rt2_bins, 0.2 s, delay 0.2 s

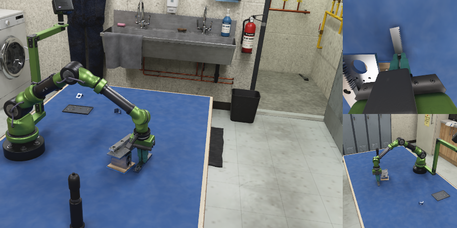R 529 21 28, 3 17 -98, 98 -19 0, 9. Camera 770 -1210 832, -10 90 -42, 99 14 6

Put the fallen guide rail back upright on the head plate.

0 133 123 150 128 135 127 255
